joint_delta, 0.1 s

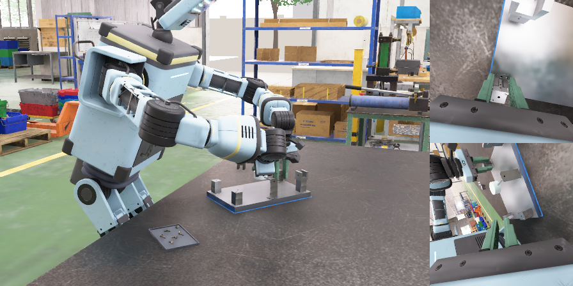R joints 97 49 -92 90 -38 68 -4, 445 -141 167, -37 78 -50, 22 -45 -86, 12. L joints 94 36 -93 98 73 -79 -160, 481 167 43, -1 1 -100, -70 -71 0, 30. Torso joints 441. Base. Camera 713 -1531 558, -27 94 -22, 96 27 0

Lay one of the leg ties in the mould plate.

R500500500501500500500500 L499501499502499501501515 B500500500
